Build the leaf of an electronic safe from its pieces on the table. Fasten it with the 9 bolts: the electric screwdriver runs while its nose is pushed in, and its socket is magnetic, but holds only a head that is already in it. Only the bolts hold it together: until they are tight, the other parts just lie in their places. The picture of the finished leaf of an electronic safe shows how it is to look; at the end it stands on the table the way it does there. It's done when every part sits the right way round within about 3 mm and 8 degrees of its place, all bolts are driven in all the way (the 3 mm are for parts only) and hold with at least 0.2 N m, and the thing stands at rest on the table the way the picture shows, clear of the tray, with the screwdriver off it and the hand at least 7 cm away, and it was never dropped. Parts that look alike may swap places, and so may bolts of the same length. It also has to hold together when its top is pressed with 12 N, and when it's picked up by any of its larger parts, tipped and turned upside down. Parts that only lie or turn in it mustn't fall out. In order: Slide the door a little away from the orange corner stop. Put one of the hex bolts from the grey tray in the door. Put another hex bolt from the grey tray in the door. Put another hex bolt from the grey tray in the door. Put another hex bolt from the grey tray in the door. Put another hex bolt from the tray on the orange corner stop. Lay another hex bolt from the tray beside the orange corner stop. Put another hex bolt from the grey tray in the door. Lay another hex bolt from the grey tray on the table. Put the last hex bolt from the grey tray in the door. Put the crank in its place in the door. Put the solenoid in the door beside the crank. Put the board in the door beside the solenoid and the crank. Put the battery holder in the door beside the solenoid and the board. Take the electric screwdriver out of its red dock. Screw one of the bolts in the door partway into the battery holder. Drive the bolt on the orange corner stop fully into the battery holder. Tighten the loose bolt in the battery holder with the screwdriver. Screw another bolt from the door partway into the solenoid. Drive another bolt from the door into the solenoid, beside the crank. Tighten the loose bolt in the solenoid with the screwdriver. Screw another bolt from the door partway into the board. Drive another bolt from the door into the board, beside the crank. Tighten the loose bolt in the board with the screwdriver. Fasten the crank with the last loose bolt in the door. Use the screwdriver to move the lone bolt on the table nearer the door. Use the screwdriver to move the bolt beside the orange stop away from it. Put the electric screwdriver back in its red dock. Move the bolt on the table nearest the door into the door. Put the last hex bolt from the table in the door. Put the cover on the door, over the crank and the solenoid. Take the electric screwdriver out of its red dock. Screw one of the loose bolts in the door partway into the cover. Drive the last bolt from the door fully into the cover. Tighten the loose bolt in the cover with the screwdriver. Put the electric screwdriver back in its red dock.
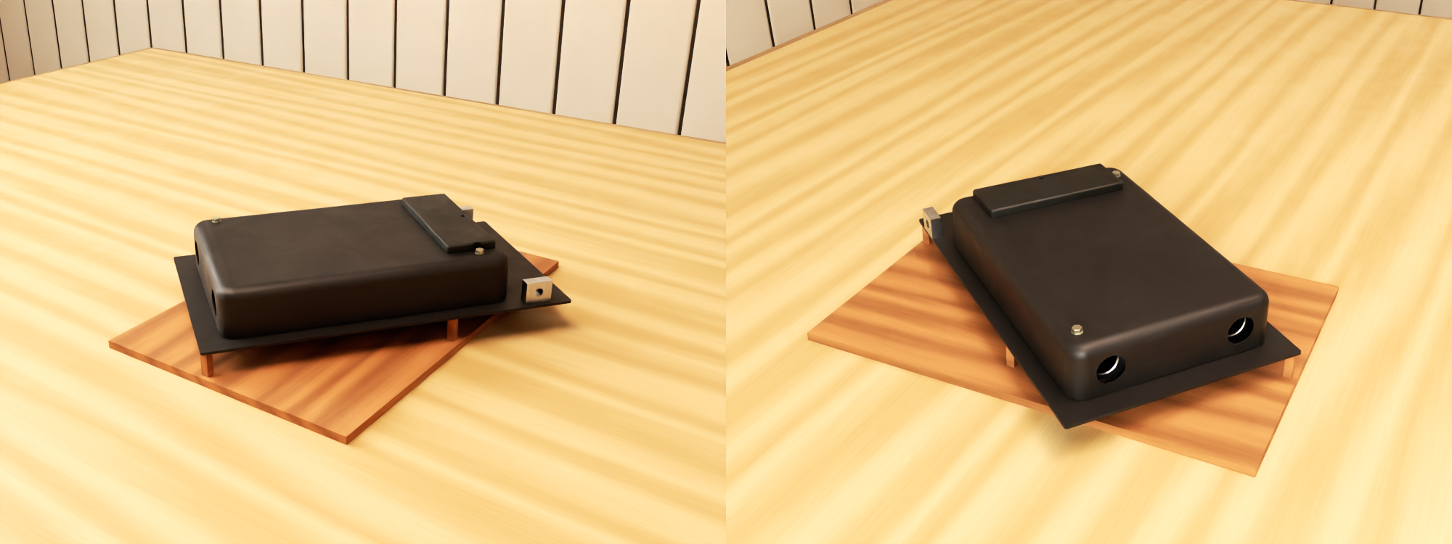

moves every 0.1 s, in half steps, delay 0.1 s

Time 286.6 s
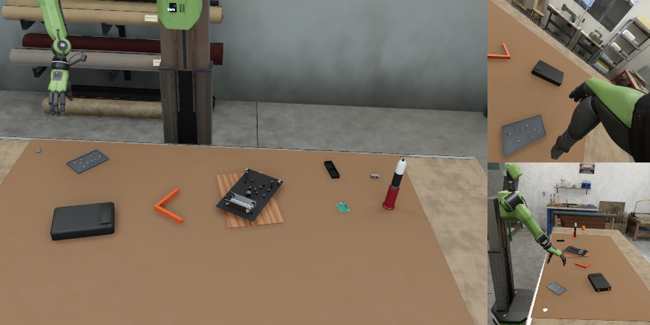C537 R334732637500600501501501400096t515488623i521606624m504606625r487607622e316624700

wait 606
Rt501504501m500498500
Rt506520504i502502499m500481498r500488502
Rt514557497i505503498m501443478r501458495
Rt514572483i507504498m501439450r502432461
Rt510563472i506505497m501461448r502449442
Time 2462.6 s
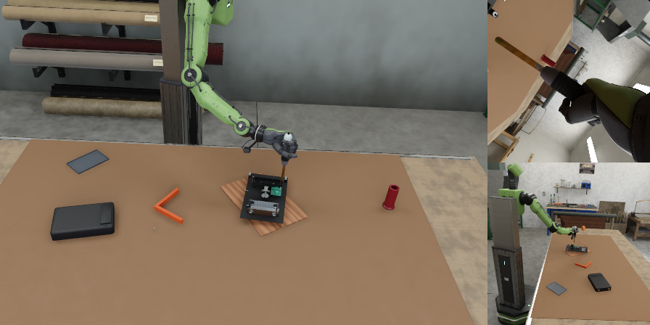C537 R554739580546505412588504547000t535564603i520538567m506537567r490535560e459704653

Rm500510493
hold
Rm499510493
hold
hold
hold
hold
Rm500510492
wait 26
Rm500509492
hold
hold
hold
Ri501507491
hold
hold
hold
hold
Rm500510492
hold
hold
hold
hold
hold
hold
hold
hold
hold
hold
hold
hold
hold
hold
hold
Rm499510493
Rr499510493
hold
hold
hold
Rm500510492
hold
hold
hold
hold
Rm500510492
hold
hold
hold
hold
hold
hold
hold
hold
Rm501510492
hold
R497506501
R497516501502502501500
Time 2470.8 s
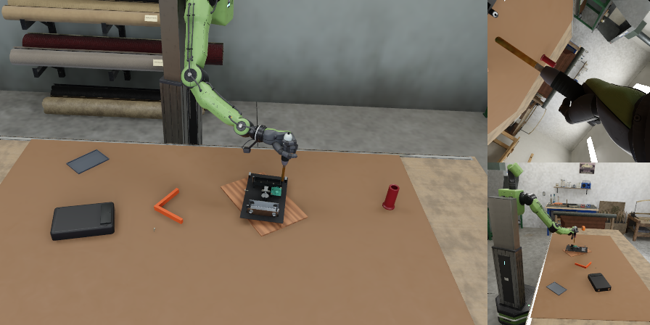C537 R554739580546505412588504546000t535564603i520538567m506537567r490535560e459705653

R497522501m500510492
R499520502
R499516502500502500500m499510492
R499512502
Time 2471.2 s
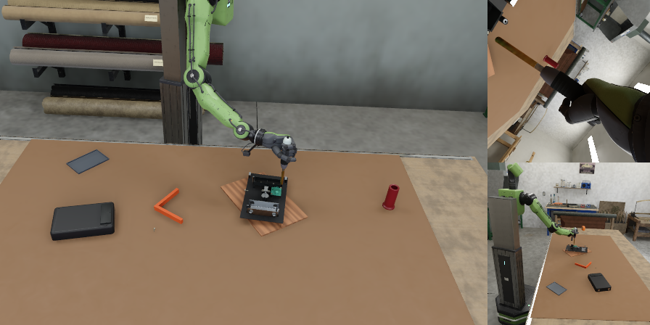C537 R554743580545505411589504545000t535564603i520538567m506537567r490535560e461706655

R497510501
R497506501
R499502502
R501500503502500501500
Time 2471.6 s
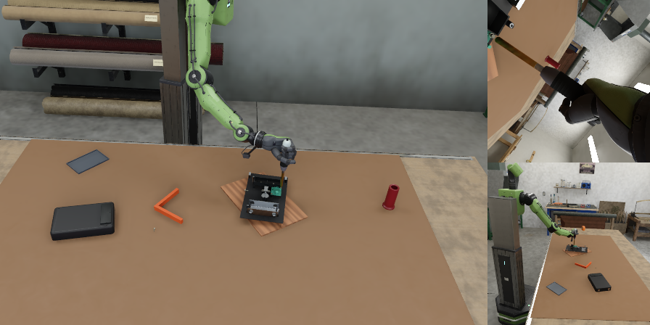C537 R554746580545505411589504545000t535564603i520538567m505537567r490535560e463706655

hold
R499498502
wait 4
Ri500507491
hold
hold
hold
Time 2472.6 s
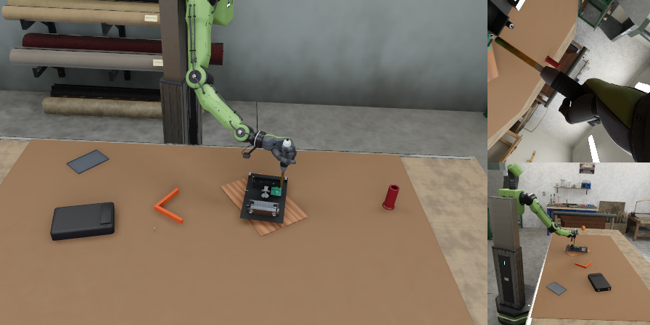C537 R554746580544505411589504545000t535564603i520538567m506537567r491535560e463706655

hold
hold
hold
hold
Rr500510493
hold
Ri501507491m501510492
hold
hold
hold
hold
Rm499510492r499509493
hold
hold
hold
hold
Rr499509493
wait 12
Rr499509493
hold
Ri501506490
hold
hold
hold
hold
Rm500510493
hold
Ri501507491
hold
hold
hold
hold
hold
hold
hold
hold
hold
Rm500510492
hold
hold
Ri500507491
hold
hold
hold
hold
hold
Ri501507491
hold
hold
hold
R497500501
hold
R497502501
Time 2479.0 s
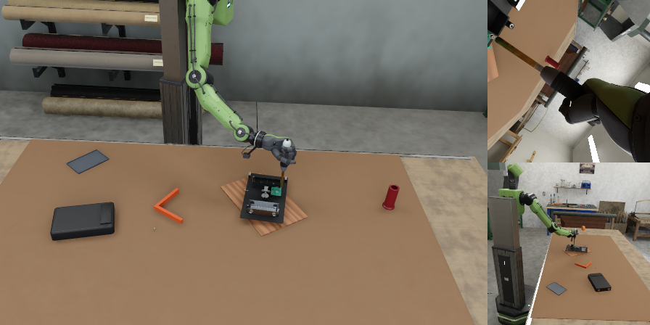C537 R554746580544505411589504545000t535564603i520538567m506537567r490535560e463706655

R497502501
hold
hold
hold
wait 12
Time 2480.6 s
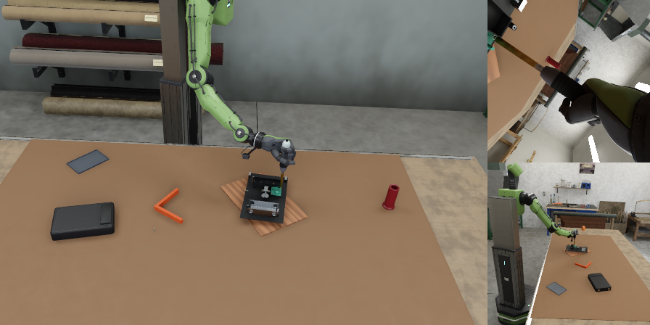C537 R553747579544505411589504545000t535564603i520538567m506537567r490535560e463706656

hold
hold
R501500503
hold
Rr499510494
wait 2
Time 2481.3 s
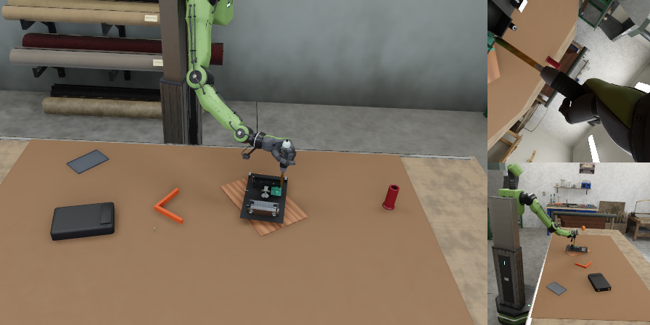C537 R554747580544505410590504544000t535564603i520538567m506537567r490535561e464707656

hold
hold
Rr499509493
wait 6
Rm500509492
hold
hold
hold
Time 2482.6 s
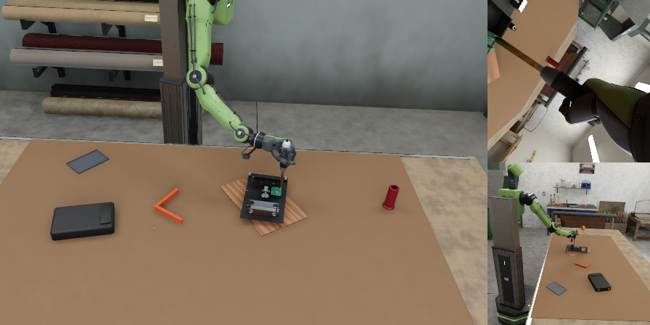C537 R554747580544505410590504544000t535564603i520538567m506537567r490535560e464707656

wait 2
R500500500
R502502501502500501500
Rr500509493
hold
R497500501
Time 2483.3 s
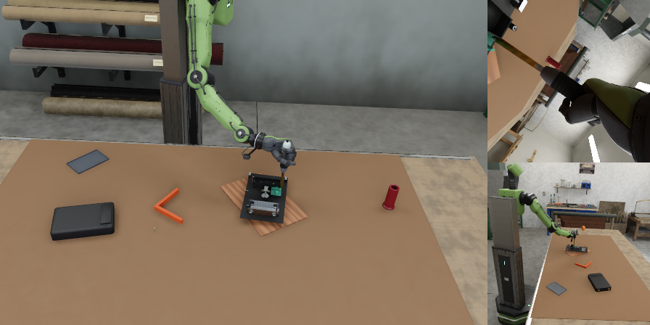C537 R554747580544506410590504544000t535564603i520538567m506537567r491535560e464707656

hold
hold
hold
R500500500500500500500
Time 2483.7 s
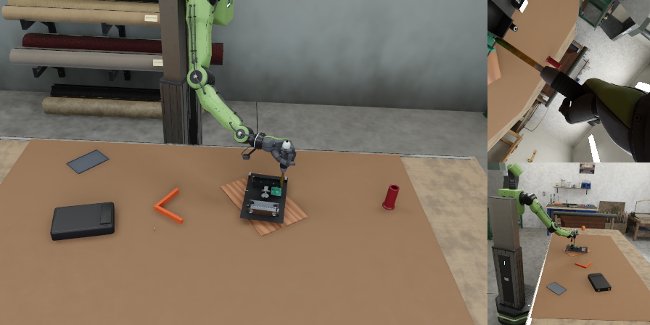C537 R554747580544506410590503544000t535564603i520538567m506537567r491535560e464707656

R500502500
R500502500502502501500m499510492
R501504498r499509493
R501506498
